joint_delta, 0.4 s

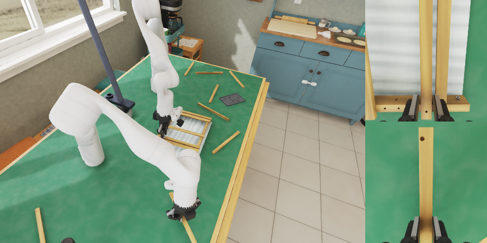R joints -36 52 -42 88 38 55 123, 568 -435 67, 0 3 -100, 65 76 2, 15. L joints 72 41 22 96 -22 48 -44, 311 -90 78, -3 -1 -100, 7 -100 1, 19. Camera 678 -801 889, -26 69 -67, 91 40 5

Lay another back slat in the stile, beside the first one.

R421450437479295568388496 L481446492537491483529500
